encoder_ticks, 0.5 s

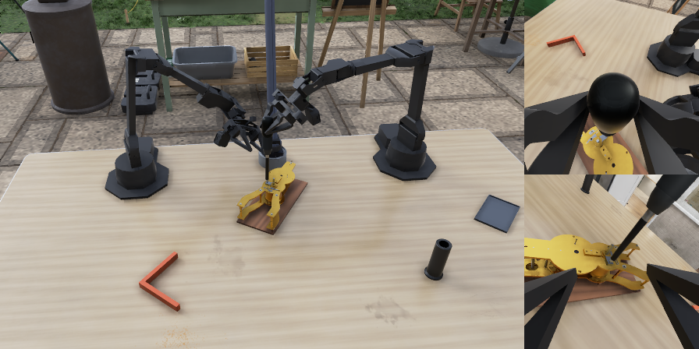R joints 108 9 121 -75 71 91, 129 -73 141, 84 37 -39, 54 -66 53, 66. L joints 73 5 88 0 37 1, 217 -50 272, 22 -73 -64, -95 -30 2, 34. Camera 1282 -183 918, -79 9 -60, 11 99 0
3274,2153,3423,1190,2852,3085,66,2881,2110,3048,2046,2467,2064,34

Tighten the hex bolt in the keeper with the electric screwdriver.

3274,2153,3423,1190,2852,3085,66,2877,2110,3058,2053,2456,2056,24
